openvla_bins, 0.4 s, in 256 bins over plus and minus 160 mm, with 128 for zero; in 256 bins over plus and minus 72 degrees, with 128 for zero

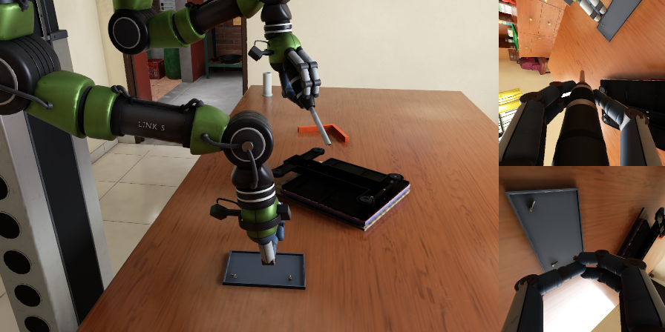R 45 135 755, 23 52 83, 7 -85 51, 0, tips 0 -4 128, 12 3 130, -12 4 130. L 115 -144 851, 38 88 -29, -32 42 85, 19, tips 0 21 145, 12 -16 146, -12 -15 145. Base. Camera 511, -2 -91 -42

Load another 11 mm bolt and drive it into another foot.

143 115 132 160 157 152 0 128 128 128 128 128 128 128 128 128 128 128 128 128 128 128 9 128 128 128 128 128 128 128 128 128 128 128 128
